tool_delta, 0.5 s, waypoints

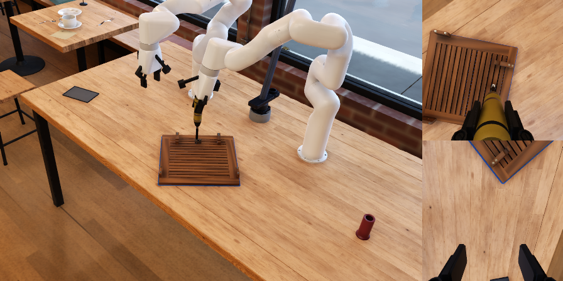R -205 907 1611, 0 100 0, -61 0 -79, 70. L 1 932 1470, -24 97 -7, -24 1 97, 33. Camera 1137, 3 60 80, 100 -6 0

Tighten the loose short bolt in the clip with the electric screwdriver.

R500500500 L491500497509499464467
